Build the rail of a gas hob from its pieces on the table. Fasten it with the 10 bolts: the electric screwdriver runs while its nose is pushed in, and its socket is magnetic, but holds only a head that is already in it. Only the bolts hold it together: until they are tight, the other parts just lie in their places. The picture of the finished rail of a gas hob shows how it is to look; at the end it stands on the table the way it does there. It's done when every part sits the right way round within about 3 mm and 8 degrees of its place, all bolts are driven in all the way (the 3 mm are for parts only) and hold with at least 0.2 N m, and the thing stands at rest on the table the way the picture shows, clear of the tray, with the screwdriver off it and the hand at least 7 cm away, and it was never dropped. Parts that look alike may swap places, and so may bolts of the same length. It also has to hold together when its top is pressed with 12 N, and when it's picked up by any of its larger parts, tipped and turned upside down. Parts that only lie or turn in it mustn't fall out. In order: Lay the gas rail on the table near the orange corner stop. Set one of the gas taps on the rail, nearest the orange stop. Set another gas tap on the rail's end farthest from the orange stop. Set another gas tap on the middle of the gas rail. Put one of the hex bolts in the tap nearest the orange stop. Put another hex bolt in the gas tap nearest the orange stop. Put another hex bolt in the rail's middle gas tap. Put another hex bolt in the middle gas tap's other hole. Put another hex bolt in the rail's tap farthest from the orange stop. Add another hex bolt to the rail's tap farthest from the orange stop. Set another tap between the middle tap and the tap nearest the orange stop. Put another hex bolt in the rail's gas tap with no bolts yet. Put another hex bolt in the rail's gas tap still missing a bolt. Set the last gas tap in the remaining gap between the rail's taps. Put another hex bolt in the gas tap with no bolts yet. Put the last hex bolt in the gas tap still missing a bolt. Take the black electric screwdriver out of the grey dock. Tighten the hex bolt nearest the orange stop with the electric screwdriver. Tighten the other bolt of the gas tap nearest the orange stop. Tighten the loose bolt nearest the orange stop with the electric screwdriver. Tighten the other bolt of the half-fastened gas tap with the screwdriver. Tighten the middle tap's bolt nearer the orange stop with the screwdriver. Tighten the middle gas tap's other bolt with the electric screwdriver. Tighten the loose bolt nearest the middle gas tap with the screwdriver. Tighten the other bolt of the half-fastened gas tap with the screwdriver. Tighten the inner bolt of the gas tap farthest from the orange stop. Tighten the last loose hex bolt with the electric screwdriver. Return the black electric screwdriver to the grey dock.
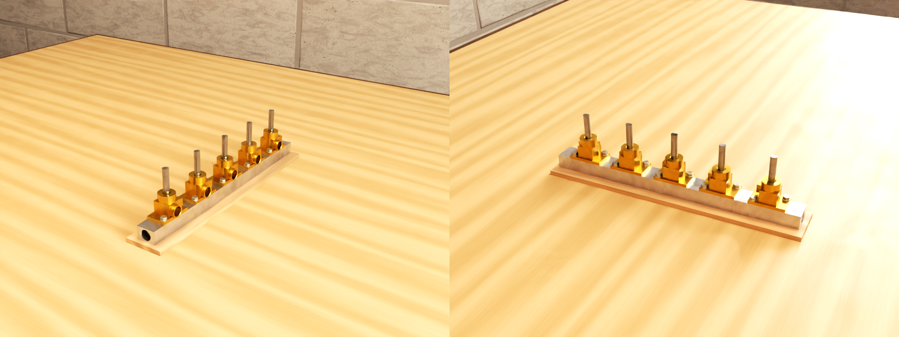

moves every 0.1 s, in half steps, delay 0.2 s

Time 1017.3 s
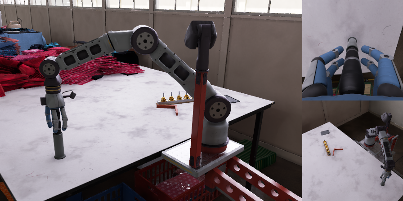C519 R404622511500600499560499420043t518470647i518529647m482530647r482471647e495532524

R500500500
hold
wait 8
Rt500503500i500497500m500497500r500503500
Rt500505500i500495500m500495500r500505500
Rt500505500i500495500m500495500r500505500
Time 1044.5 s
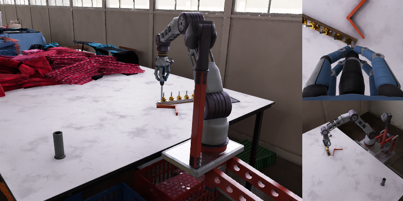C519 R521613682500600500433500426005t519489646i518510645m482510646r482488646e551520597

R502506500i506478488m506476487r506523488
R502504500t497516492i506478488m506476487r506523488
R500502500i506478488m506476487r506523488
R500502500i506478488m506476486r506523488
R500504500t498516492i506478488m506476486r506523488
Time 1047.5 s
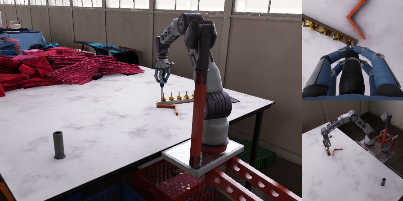C519 R521617682500600500433500426005t519489646i518510645m482511645r482488646e550521598

Ri506479489m506476487r506523488
R500508500i506479489m506476487r506523488
Ri506479489m506476487r506523488
Ri506479489m506476487r506523488
Ri506479489m506476487r506523488
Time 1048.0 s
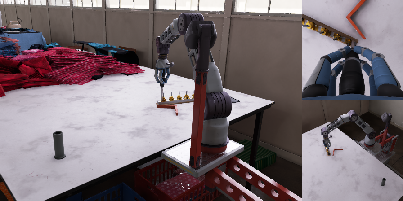C519 R521617682500600500433501426005t519489646i518510645m482510645r482488646e550521598

R500510500i506479489m506476487r506523488
Ri506479489m506476487r506523488
R500508500500500500500i506479489m506476487r506523488
R500508500i506478489m506476487r506523488
Ri506478489m506476487r506523488
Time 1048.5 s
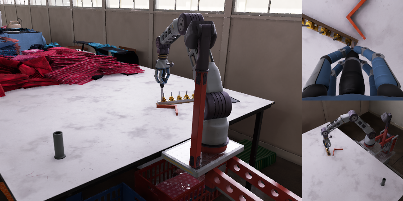C519 R521617682500600500433501426005t519489646i518510645m482511645r482488646e550521598

Ri506478489m506476487r506523488
Ri506478489m506476487r506523488
Ri506478489m506476487r506523488
Ri506478489m506476487r506523488
Ri506478489m506476487r506523488
Ri506478489m506476487r507523488
Ri506478489m506476487r507523488
R500504500i507478489m506476487r507523488
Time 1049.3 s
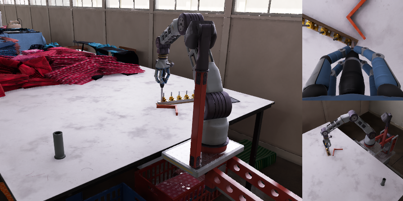C519 R521617682500600501433501426005t519489646i518510645m482511645r482488646e550521598

R500498500i507478489m506476487r507523488
R500490500i507478488m506476486r507523488
R498484500i507478488m506476486r507523488
R498470500i507478488m506476487r507523488
R500454500i507478489m506476487r507523488
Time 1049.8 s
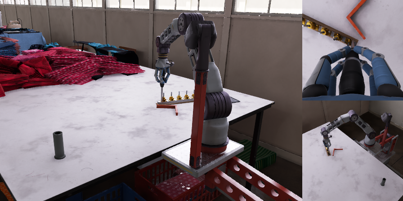C519 R521616682501600500433501426005t519489646i518510646m482511646r482488646e550521598

R502442502i507478489m506476487r507523488
R506436508i507478488m506476487r507523488
R521452524i507478488m506476487r507523488
R533478537i507478488m506476487r507523488
R529508531i507478488m506476487r507523488
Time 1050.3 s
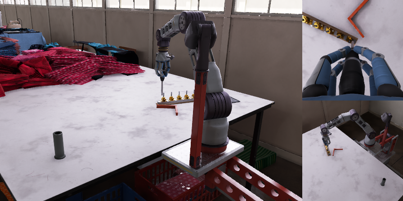C519 R522604682500600501433501426005t519489646i518510646m482511646r482488646e551519595

R514524518i507478488m506476487r507523488
R506528506i507478488m506476487r507523488
R502520502i507478488m507476487r507523488
R500510500i507478488m507476487r507523488
R500508500i507478488m507476487r507523488
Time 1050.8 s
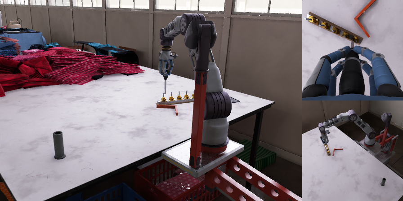C519 R527606688500600500433500426005t519489646i518510645m482511646r482488646e553522600

Ri507478488m507476487r507523488
Ri507478488m507476487r507523488
Ri507478488m507476487r507523488
R500500500i507478488m507476487r507523488
Ri507478488m507476487r507523488
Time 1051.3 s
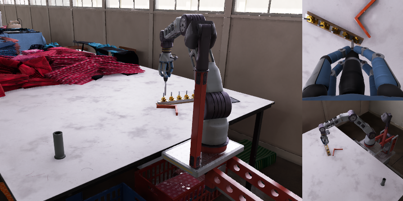C519 R527608689500600500433501426005t519489646i518510645m482511646r482488646e553522600

Ri507478488m507476487r507523488
Ri507478488m507476487r507523488
Ri507478488m507476487r507523488
Ri507478488m507476487r507523488
Ri507478488m507476487r507523488
Ri507478488m507476487r507523488
Ri507478488m507476487r507523488
Ri507478488m507476487r507523488
Ri507478488m507476487r507523488
Ri507478488m507476487r507523488
Ri507478488m507476487r507523488
Ri507478488m507476487r507523488
Ri507478488m507476487r507523488
Ri507478488m507476487r507523488
Ri507478488m507476487r507523488
Ri507478488m507476487r507523488
Ri507478488m507476487r507523488
Ri507478488m507476487r507523488
Ri507478488m507476487r507523488
Ri507478488m507476487r507523488
Ri507478488m507476487r507523488
Ri507478488m507476487r507523488
Ri507478488m507476487r507523488
Ri507478488m507476487r507523488
Ri507478488m507476487r507523488
Ri507478488m507476487r507523488
Ri507478488m507476487r507523488
Ri507478488m507476487r507523488
Ri507478488m507476487r507523488
Ri507478488m507476487r507523488
Ri507478488m507476487r507523488
Ri507478488m507476487r507523488
Ri507478488m507476487r507523488
Ri507478488m507476487r507523488
Ri507478488m507476487r507523488
Ri507478488m507476487r507523488
Ri507478488m507476487r507523488
Ri507478488m507476487r507523488
Ri507478488m507476487r507523488
Ri507478488m507476487r507523488
Ri507478488m507476487r507523488
Ri507478488m507476487r507523488
Ri507478488m507476487r507523488
Ri507478488m507476487r507523488
Ri507478488m507476487r507523488
Ri507478488m507476487r507523488
Ri507478488m507476487r507523488
Ri507478488m507476487r507523488
Ri507478488m507476487r507523488
Ri507478488m507476487r507523488
Ri507478488m507476487r507523488
Ri507478488m507476487r507523488
Ri507478488m507476487r507523488
Ri507478488m507476487r507523488
Ri507478488m507476487r507523488
Ri507478488m507476487r507523488
Ri507478488m507476487r507523488
Ri507478488m507476487r507523488
Ri507478488m507476487r507523488
Ri507478488m507476487r507523488
Ri507478488m507476487r507523488
Ri507478488m507476487r507523488
Ri507478488m507476487r507523488
Ri507478488m507476487r507523488
Ri507478488m507476487r507523488
Ri507478488m507476487r507523488
Ri507478488m507476487r507523488
Ri507478488m507476487r507523488
Ri507478488m507476487r507523488
Ri507478488m507476487r507523488
Ri507478488m507476487r507523488
Ri507478488m507476487r507523488
Ri507478488m507476487r507523488
Ri507478488m507476487r507523488
Ri507478488m507476487r507523488
Ri507478488m507476487r507523488
Ri507478488m507476487r507523488
Ri507478488m507476487r507523488
Ri507478488m507476487r507523488
Ri507478488m507476487r507523488
Ri507478488m507476487r507523488
Ri507478488m507476487r507523488
Ri507478488m507476487r507523488
Ri507478488m507476487r507523488
Ri507478488m507476487r507523488
Ri507478488m507476487r507523488
Ri507478488m507476487r507523488
Ri507478488m507476487r507523488
Ri507478488m507476487r507523488
Ri507478488m507476487r507523488
Ri507478488m507476487r507523488
Ri507478488m507476487r507523488
Ri507478488m507476487r507523488
Ri507478488m507476487r507523488
Ri507478488m507476487r507523488
Ri507478488m507476487r507523488
Ri507478488m507476487r507523488
Ri507478488m507476487r507523488
Ri507478488m507476487r507523488
Ri507478488m507476487r507523488
R502502500i507478488m507476487r507523488
R504506500i507478488m507476487r507523488
R504508500i507478488m507476487r507523488
R502506500498500502500i507478488m507476487r507523488
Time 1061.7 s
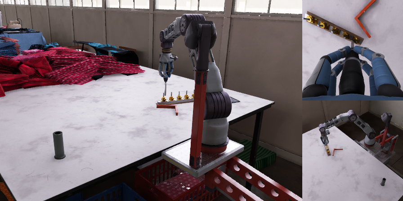C519 R527609689500600500433501426005t519489646i518510645m482511646r482488646e553522600

R502506500i507478488m507476487r507523488
R500508500i507478488m507476487r507523488
R500508500i507478488m507476487r507523488
R500508500i507478488m507476487r507523488
R500508500i507478488m507476487r507523488
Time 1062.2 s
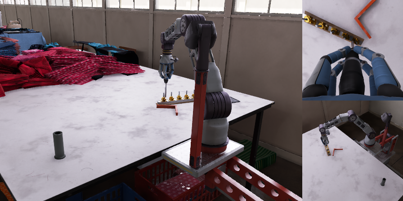C519 R528612689500600500433499426005t519489646i518510645m482511646r482488646e553523601

R500506500i507478488m507476487r507523488
R500502500i507478488m507476487r507523488
Ri507478488m507476487r507523488
Ri507478488m507476487r507523488
Ri507478488m507476487r507523488
Ri507478488m507476487r507523488
Ri507478488m507476487r507523488
Ri507478488m507476487r507523488
Ri507478488m507476487r507523488
R500500500i507478488m507476487r507523488
R500502500i507478488m507476487r507523488
R500506500i507478488m507476487r507523488
